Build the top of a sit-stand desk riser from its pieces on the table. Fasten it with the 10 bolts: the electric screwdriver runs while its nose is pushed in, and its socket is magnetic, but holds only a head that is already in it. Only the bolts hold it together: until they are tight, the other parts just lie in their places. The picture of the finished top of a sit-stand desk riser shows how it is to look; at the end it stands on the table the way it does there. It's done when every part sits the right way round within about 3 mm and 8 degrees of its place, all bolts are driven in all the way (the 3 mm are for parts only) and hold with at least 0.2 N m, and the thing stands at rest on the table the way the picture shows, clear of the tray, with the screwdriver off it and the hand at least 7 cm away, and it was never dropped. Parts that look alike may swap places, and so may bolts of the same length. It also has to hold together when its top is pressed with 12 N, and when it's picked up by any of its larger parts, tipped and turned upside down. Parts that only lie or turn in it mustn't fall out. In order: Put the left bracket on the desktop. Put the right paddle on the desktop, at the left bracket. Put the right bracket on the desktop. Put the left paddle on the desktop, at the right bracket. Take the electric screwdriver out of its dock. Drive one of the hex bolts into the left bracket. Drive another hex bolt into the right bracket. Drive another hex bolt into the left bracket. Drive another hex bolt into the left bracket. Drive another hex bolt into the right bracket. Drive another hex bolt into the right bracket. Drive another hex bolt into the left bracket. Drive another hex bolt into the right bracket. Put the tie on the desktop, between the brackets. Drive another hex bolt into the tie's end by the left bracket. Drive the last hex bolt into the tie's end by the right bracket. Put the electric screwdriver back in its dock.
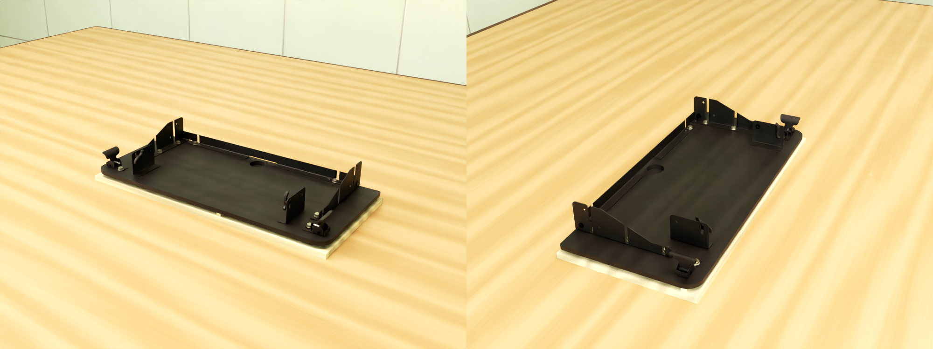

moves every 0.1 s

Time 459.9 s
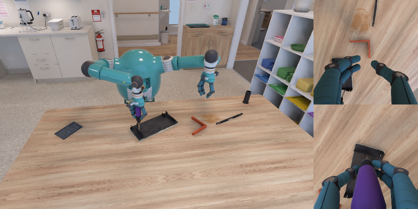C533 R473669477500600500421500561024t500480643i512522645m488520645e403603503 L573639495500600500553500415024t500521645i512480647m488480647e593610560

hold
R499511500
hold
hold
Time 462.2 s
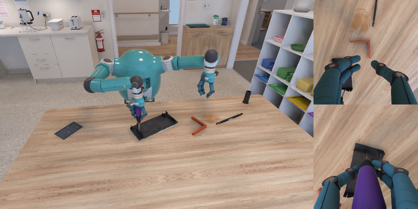C533 R473669478501600501420500560024t500480643i512522645m488521645e403627499 L573639495500600500553500415024t500521645i512480647m488480647e593610560

hold
hold
hold
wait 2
R499511498500500501500
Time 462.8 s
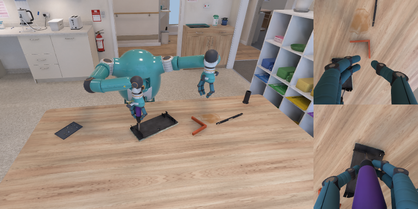C533 R473669478501600501420500561024t500480643i512522645m488521645e403627498 L573639495500600500553500415024t500521645i512480647m488480647e593610560

hold
hold
hold
hold
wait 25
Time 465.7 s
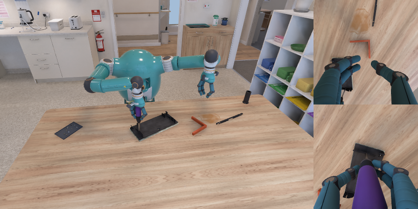C533 R473669478500600501420499560024t500480643i512522646m488520645e403627499 L573639495500600500553500415024t500521645i512480647m488480647e593610560

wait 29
R499508499
R499506499
R499502499
R499499499
R503498501498500503500e506491500
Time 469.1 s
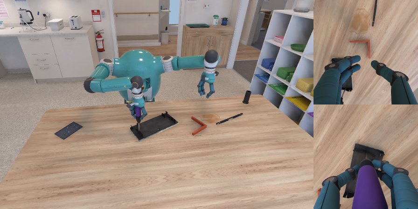C533 R473669478500600501420499560024t500480644i512522646m488520645e403626498 L573639495500600500553500415024t500521645i512480647m488480647e593610560

R508500505496500507500e515482501
R514502508493501511500e526478502
R517504509491501514500e534477504 Le500499501
R518506510491500515500i500476491e539480507
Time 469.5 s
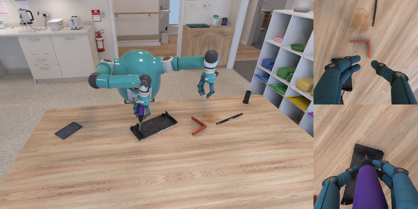C533 R478669481485599492421493561024t500480643i512522646m488520645e414618499 L573639495500600500553500415024t500521645i512480647m488480647e592611560

R517505510491500514500e540481509 Le501498501
R512505507493500510500e530486508
R507502503497500505500
R503497501499500502500e507490504
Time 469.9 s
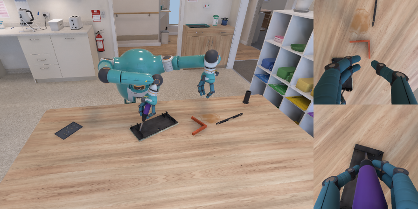C533 R483670483470594483423486562024t500480644i512522646m488520645e426612503 L573639495500600500553500415024t500521645i512480647m488480647e593610560

R501493500 Le500501500
R501492501e500490502
R501495501 Le499503499
Re500494502
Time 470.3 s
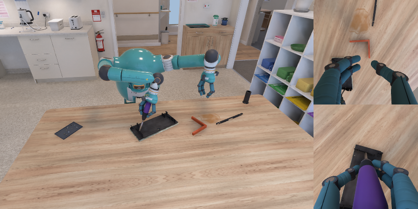C533 R483667483470594483423487562024t500480644i512522646m488520645e427608504 L573638494500600499553499415024t500521645i512480647m488480647e593609561

R499501501
hold
hold
hold
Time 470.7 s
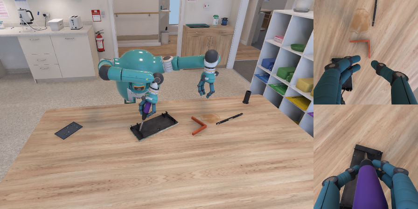C533 R483668484469594483423486562024t500480644i512522646m488520645e427608504 L573639495500600500553500415024t500521645i512480647m488480647e593610560

hold
hold
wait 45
R500496500
R500486500
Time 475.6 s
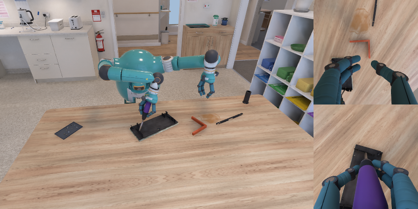C533 R483667484469594483423486562024t500480644i512522646m488520645e427608504 L573639494500600500553500415024t500521645i512480647m488480647e593610560

R496476500500501499500e495485503
R480472498501504498500e480475503
R463476496501508498500
R452485494502510497500e453487498
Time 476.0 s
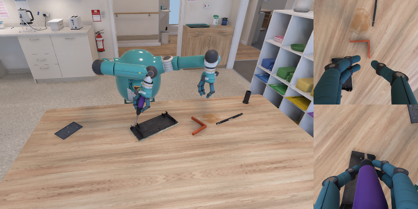C533 R472657483471595486428488568024t500480644i512522646m488520645e419600505 L573639495500600500553500415024t500521645i512480647m488480647e593610560

R447495493502511497500
R447499493502512497500
R447501494502513496500e448502504
R447499494502514496500
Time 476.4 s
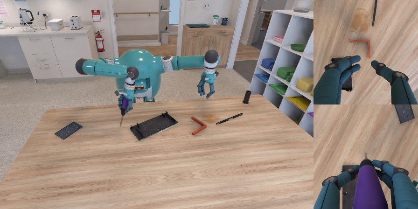C533 R449657480475597494441490580024t500480644i512522646m488520645e395600505 L573639494500600500553500415024t500521645i512480647m488480647e593610560

R447500494502514496500
R448500494502514495500e452503515
R448501494501515495500
R447501495501515495500
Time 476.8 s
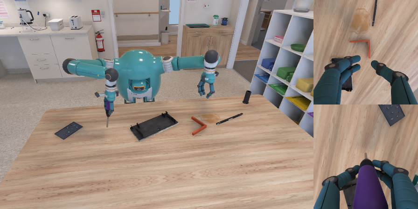C533 R426657477482598501459492591024t500480644i512522646m488520645e374601511 L573639494500600500553500415024t500521645i512480647m488480647e593611560

R447501496501515495500e457504523
R447502497500515496500
R447502497500515496500
R447502498500514496500i500476490
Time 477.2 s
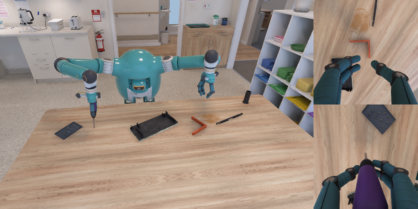C533 R403659476489599504480493598024t500480644i512522646m488520645e356604521 L573639494500600500553500415024t500521645i512480647m488480647e593610560

R447501499499514496500
R447502500499514496500
R447502500499513496500
R447502500498512496500
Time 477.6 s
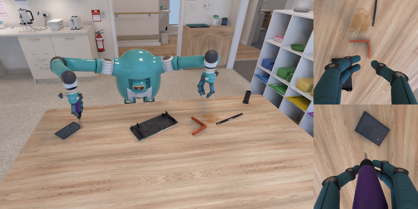C533 R380660475497600504499496600024t500480644i512522646m488520645e343607534 L573639494500600500553500415024t500521645i512480647m488480647e593610560

R448503501498512496500
R448504501499511497500
R450506501499510498500
R459509501499507498500
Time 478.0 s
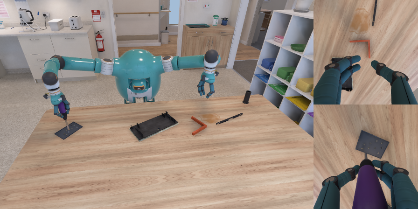C533 R359663476502600502515497599024t500480644i512522646m488520645e336608545 L573639494500600500553500415024t500521645i512480647m488480647e593610560

R471512501499505499500
R485512500
R496511500
R500506500
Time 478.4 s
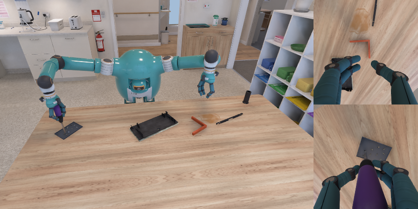C533 R353668476503600502518498598024t500480644i512522646m488520645e335609547 L573639494500600500553500415024t500521645i512480647m488480647e593610560

hold
hold
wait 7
R500499500500500499500
hold
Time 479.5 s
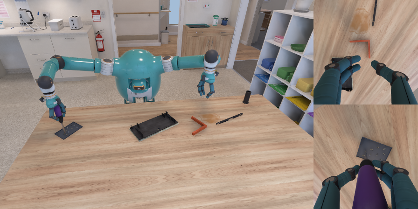C533 R353668476503600502518498598024t500480644i512522646m488520645e335609548 L573639494500600500553500415024t500521645i512480647m488480647e593610560

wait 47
Rt500526488
hold
hold
hold
hold
hold
hold
hold
hold
hold
hold
hold
hold
hold
hold
hold
hold
hold
hold
hold
hold
hold
hold
hold
hold
hold
hold
hold
hold
hold
hold
hold
hold
hold
hold
hold
hold
hold
R498500501
R495501501
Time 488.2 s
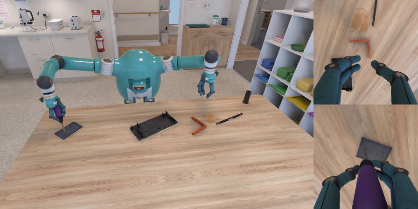C533 R352668476504600502518498598024t500480644i512522646m488520645e335609548 L573639494500600500553500415024t500521645i512480647m488480647e593610560

R494502501
R495502501
R497502501
R499502500
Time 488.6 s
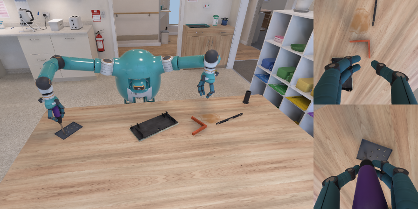C533 R351670476504600502518498598024t500480644i512522646m488520645e334610548 L573639494500600500553500415024t500521645i512480647m488480647e593610560

R500502500
hold
hold
R500501500
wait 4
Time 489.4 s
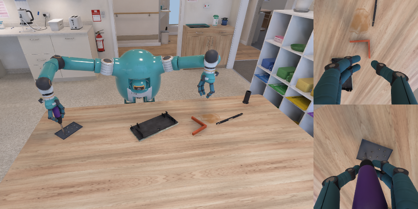C533 R351670476504600502518498598024t500480644i512522646m488520645e334610548 L573639495500600500553500415024t500521645i512480647m488480647e593610560

hold
hold
hold
hold
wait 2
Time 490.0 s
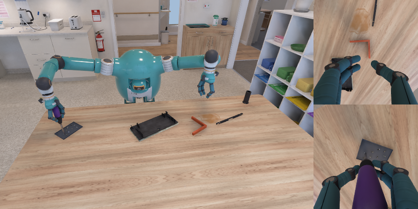C533 R351670476504600502518498598024t500480644i512522646m488520645e334610548 L573639495500600500553500415024t500521645i512480647m488480647e593610560

hold
hold
hold
hold
hold
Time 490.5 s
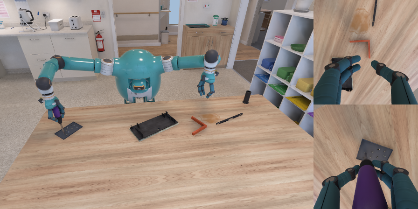C533 R351670476504600502518498598024t500480644i512522646m488520645e334610548 L573639495500600500553500415024t500521645i512480647m488480647e593610560

hold
hold
hold
hold
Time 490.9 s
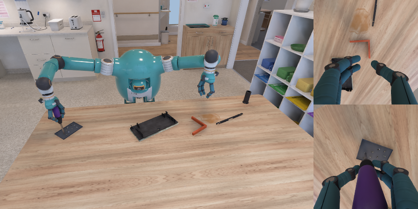C533 R351670476504600502518498598024t500480644i512522646m488520645e334610548 L573639495500600500553500415024t500521645i512480647m488480647e593610560

hold
hold
hold
hold
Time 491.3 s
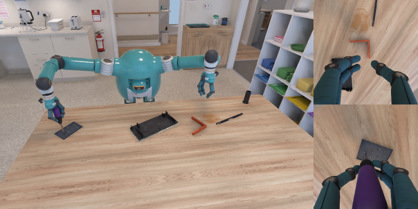C533 R351670476504600502518498598024t500480644i512522646m488520645e334610548 L573639495500600500553500415024t500521645i512480647m488480647e593610560

hold
hold
R500500500
R500500500499501500500
R499500500499504500500
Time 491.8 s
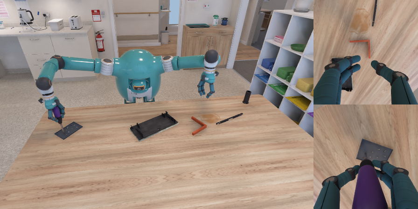C533 R351670476504600501518498598024t500480644i512522646m488520645e334610549 L573639494500600500553500415024t500521645i512480647m488480647e593610560

R497500499500508500500
R494499498500515500500
R490499498500523500500
R487499498500531500500
